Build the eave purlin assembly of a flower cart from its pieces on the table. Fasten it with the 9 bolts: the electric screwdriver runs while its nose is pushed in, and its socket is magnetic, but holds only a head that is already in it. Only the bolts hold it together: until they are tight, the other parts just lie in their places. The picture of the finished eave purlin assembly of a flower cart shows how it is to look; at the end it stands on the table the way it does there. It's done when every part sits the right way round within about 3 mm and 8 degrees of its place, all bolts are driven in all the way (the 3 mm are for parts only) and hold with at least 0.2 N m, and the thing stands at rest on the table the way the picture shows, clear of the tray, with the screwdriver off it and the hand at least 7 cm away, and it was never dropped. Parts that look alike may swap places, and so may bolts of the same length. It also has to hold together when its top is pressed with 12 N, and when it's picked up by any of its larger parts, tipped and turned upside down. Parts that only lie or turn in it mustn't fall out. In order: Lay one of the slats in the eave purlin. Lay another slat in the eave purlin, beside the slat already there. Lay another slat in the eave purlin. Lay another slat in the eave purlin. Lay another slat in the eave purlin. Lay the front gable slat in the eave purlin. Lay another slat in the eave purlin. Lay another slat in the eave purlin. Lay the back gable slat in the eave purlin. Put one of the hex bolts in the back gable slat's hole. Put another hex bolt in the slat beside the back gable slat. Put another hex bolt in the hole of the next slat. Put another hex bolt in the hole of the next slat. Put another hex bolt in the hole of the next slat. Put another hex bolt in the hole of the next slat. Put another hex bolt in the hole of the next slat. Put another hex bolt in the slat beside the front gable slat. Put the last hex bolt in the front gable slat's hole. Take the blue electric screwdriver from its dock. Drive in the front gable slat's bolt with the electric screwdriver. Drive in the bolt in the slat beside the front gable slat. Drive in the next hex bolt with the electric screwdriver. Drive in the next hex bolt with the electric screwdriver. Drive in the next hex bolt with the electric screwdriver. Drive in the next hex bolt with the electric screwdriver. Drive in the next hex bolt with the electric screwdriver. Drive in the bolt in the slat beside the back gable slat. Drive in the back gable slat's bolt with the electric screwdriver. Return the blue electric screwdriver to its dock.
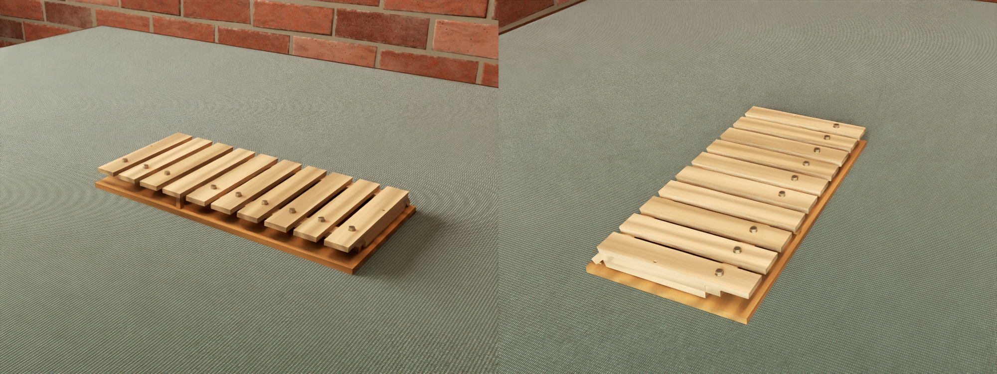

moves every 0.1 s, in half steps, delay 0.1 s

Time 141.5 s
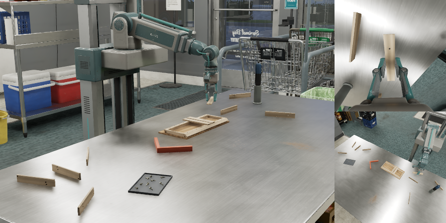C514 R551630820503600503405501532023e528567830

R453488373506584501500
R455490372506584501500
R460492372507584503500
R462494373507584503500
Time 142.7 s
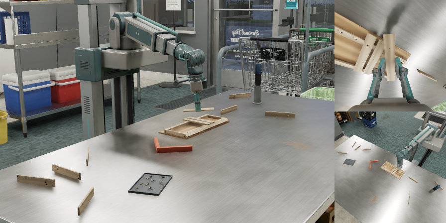C514 R531627760508599511516488598023e512565776

R461510392511570505500
R468514409508560506500
R476520426506548505500
R484520450505534504500
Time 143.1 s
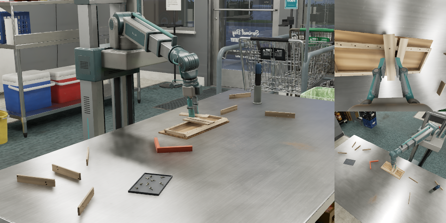C514 R525629743510599513552484584023e507567758

R489518468
R494512484502510501500
hold
hold
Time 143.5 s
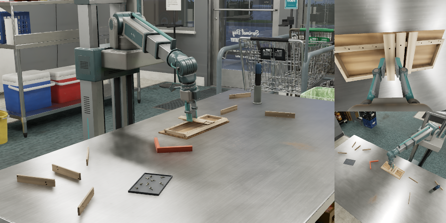C514 R523632738510599514562483576023e506570751

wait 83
R499504502
R499510502
R498514504498500499500
R499516502
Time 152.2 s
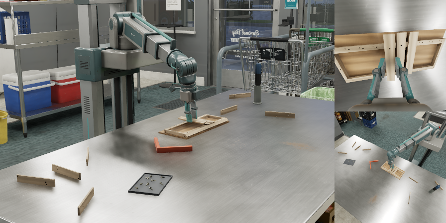C514 R523633738510599514563483576023e506571751

R499514502
R499512502
R500508500
R500506500
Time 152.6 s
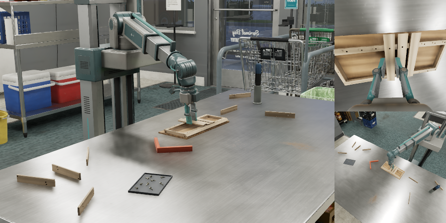C514 R523635738511599513562483576023e505573752

hold
hold
hold
hold
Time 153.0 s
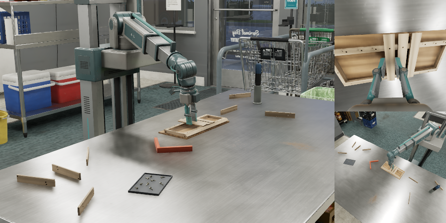C514 R523635738510599513562483576023e505573752

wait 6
R500502500500500500515
R500502500500500500506
hold
hold
hold
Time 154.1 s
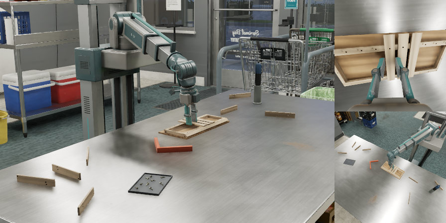C514 R523636738510599513562484576030e505573752

hold
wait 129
R499492497
R495476493
R477460478499504502500
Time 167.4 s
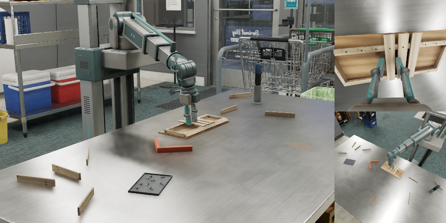C514 R523635738511599513562484576029e505573752

R450452456498510504500
R424454432500516504500
R407462413499520506500
R398468404499522506500
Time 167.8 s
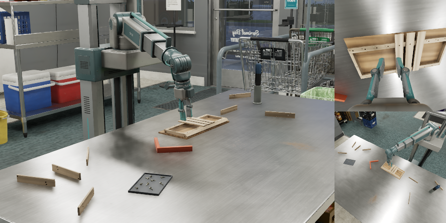C514 R515628730510599512567485573029e501567747

R395474400497524505500
R392480401497524505505
R390482402497524507500
R390484402497524507500
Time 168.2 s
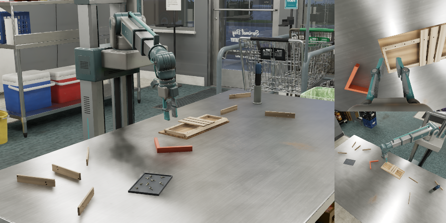C514 R498624715508599510576487564032e488563734

R390488402497524507500
R392492401497524505500
R396494403497524505500
R398496404497524505500
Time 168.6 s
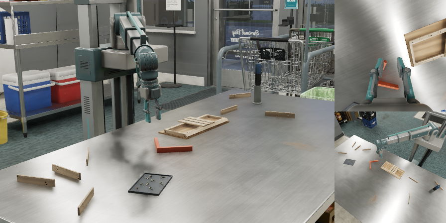C514 R480622699506600507584491553034e474562720

R395496405497524507500
R393498404495524506500
R390500402496524505500
R389504404496524505500
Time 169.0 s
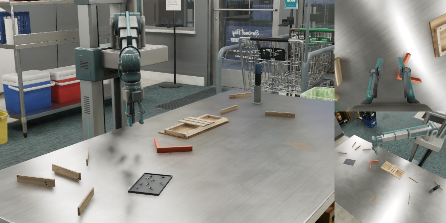C514 R463621683504600505591494541034e461561707

R391508405496522505500
R392510406496522505500
R392510406496524505500
R396510407496524505500
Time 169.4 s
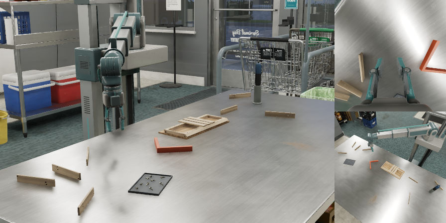C514 R446622668503600502596497529034e446562693

R404512414497522505500
R416516426498520504500
R431520440498516504500
R449522458496512503500
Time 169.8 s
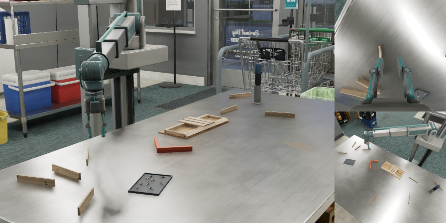C514 R430624654501600501598499517034e433564680

R468520474
R482514487
hold
hold
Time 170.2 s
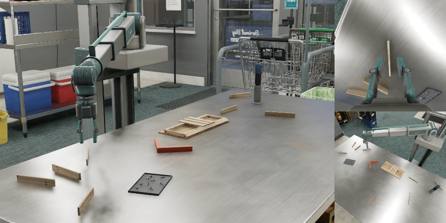C514 R425627650500600500599500514034e428567675

hold
R500500500
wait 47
R499502497500500500483
R500506491
R499510484
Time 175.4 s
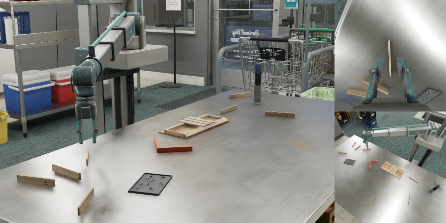C514 R425628650500600500599500514031e427567674

R500516478
R501520476
R500524478
R500526482
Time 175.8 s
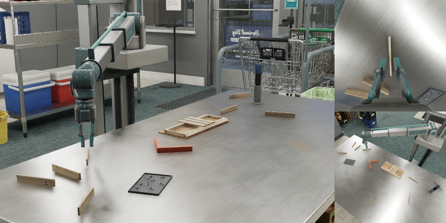C514 R425630646500600500599500514017e427569671

R499530488
R496532494
R496530500
R495526502
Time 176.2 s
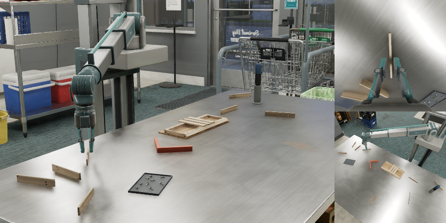C514 R424635644500600500599500514017e427573669

R493516501
R489510499
R487504498
R489504499
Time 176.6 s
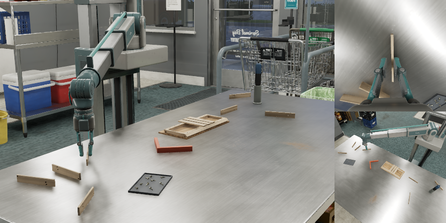C514 R423638644500600500599500514017e426576669

R494504499
R496504498
hold
R498502499500500500521
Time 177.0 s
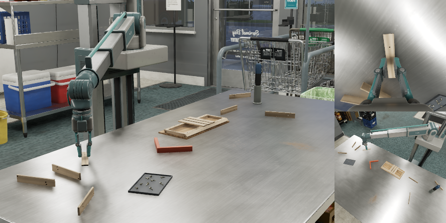C514 R422638644500600500599500514017e425577669

hold
hold
hold
hold
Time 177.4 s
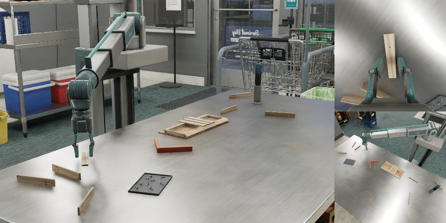C514 R422638644500600500599500514039e424577669

hold
R500502500
R500508500
R500512500
R498514499
R497510501
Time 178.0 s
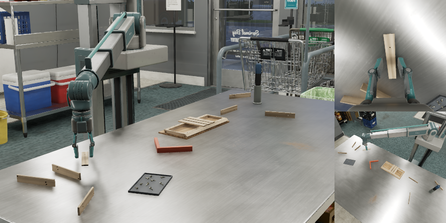C514 R422639644500600500599500514038e424578669

R497508501
hold
R500502500500500500482
hold
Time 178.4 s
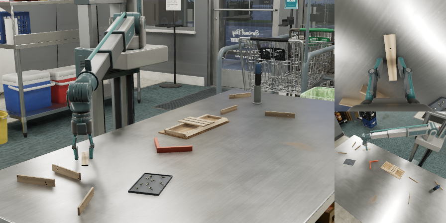C514 R421641644500600500599500514038e424579669

R500500500
hold
hold
hold
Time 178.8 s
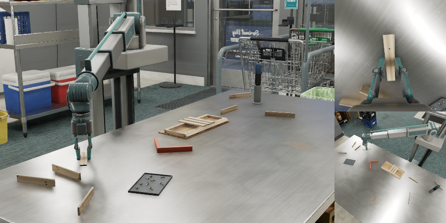C514 R421641644500600500599500514023e424579669

R500500500500500500496
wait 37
R504490502
R508474506
R526462524500496500500
R549456546499490502500
R574460567497486501500
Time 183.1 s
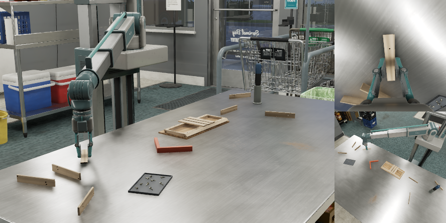C514 R423638645500600500599500514023e425576670

R591464582496484503500
R600472593496482503500
R602478601498482504500
R602482602499482502500
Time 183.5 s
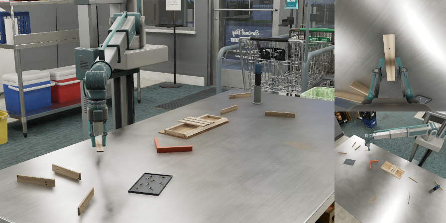C514 R436632657498600498598502522023e438571683

R602486602499482502500
R602488602499482502500
R599490603497480501500
R600492602496480503500
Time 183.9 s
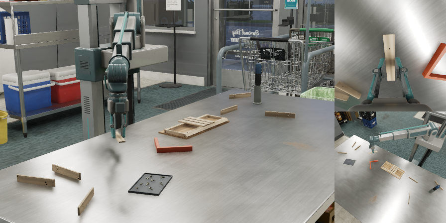C514 R452629673497600497595504532023e453568700

R600492597496480503500
R601494594498482504500
R601494594499482502500
R601494595499482502500
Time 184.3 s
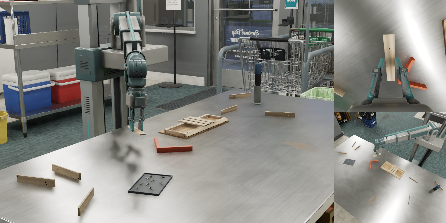C514 R468628689496600494591506542023e467567717

R601494595499482502500
R600496597498482504500
R599496599498482504500
R598500601498482504500
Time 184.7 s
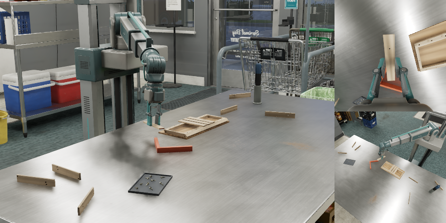C514 R485627705495600493586508551023e481566732

R597504603498482504500
R598508601499480502500
R600508597499480502500
R602504596499480502500
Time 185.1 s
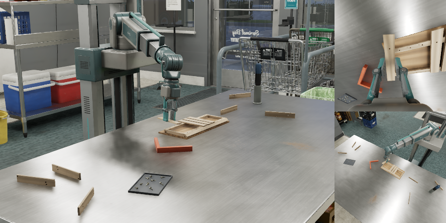C514 R500627721493599491580511559023e495566749

R602502596498482504500
R604502597498482504500
R601504598500482504500
R597506594500482504500
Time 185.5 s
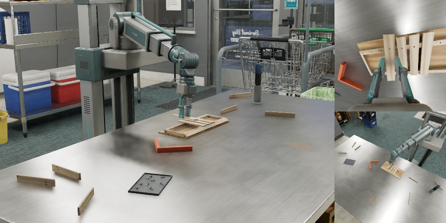C514 R517628736492599489573513567023e509566763

R591510588501484503500
R579514576499486502500
R565518563499488502500
R547516545
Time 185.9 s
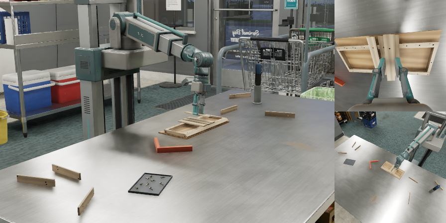C514 R532629751491599488566515574023e522567776

R530514530502494501500
R515510516
hold
hold
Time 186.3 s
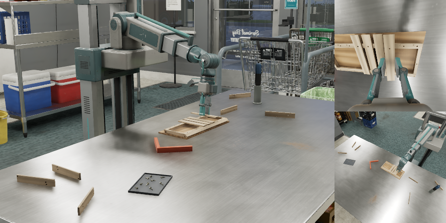C514 R538632757490599487563516576023e527569782

hold
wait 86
R502504501
R502508501
R503514499499500502500
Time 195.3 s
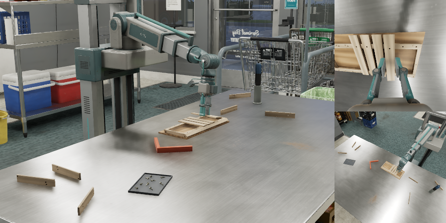C514 R538632757491599488563516576023e527570782

R503514499
R501514498
R500510500
R499508502
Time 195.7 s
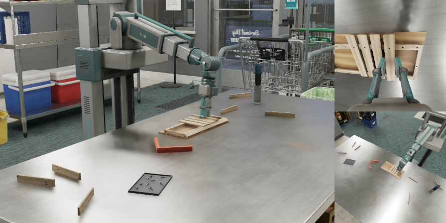C514 R539635757490599487563516576023e528572782

hold
hold
R500502500500500500500
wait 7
R500502500500500500515
R500502500500500500506
hold
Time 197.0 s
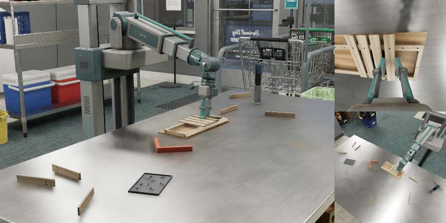C514 R539635757490599487563516576023e528572782

hold
hold
hold
hold
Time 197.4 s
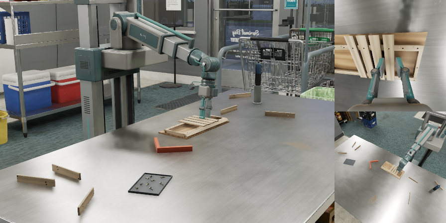C514 R539636757490599487563516576029e528573782

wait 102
R500498500
R501486503
R505468507500504500500
R519454525500520496500
R535446548499540493500
R549452568499558488500
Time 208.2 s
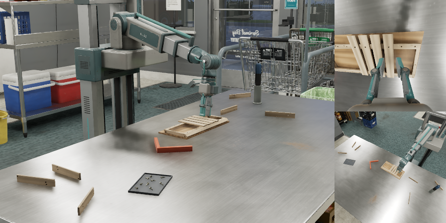C514 R539632758490599487565516574029e528569783

R558460582499570488505
R562470588500578487500
R563476590502580487500
R564482593502582487500
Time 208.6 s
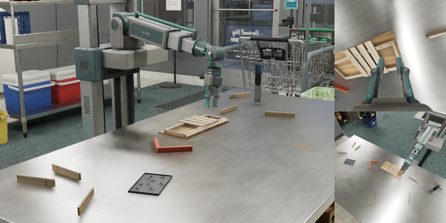C514 R548625770492599490587512547034e534563792

R565488596503582488500
R568494593503582488500
R569500591503582488500
R569504591504582491500
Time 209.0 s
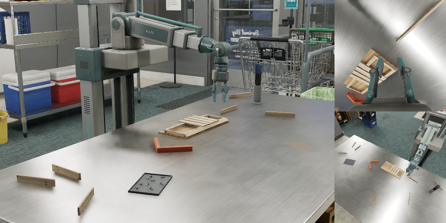C514 R558622785495600493600505504034e541561803

R566506592504580491500
R561510585505574494500
R555512575505568494500
R544518561504556495500
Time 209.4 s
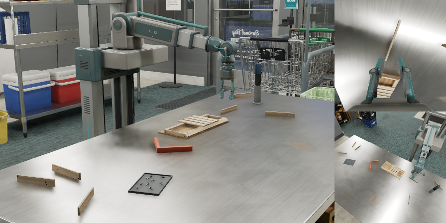C514 R569623800498600497592501461034e549561813

R534522550504546495500
R521522535504530497500
R510518520502518496500
R505512509501508498500
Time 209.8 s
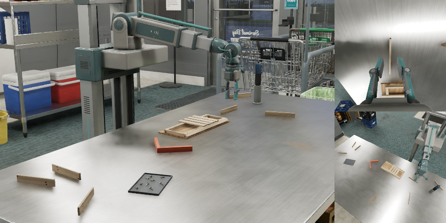C514 R575626809499600499577500437034e553564819

hold
hold
hold
hold
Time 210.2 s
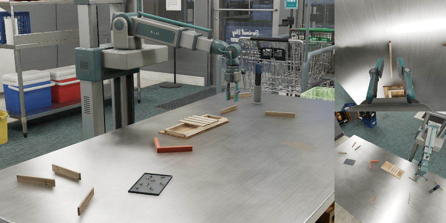C514 R576628810500600500575500434034e553565820

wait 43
R498500499500500500483
R495504493
R488508488
R485516481
R484520479
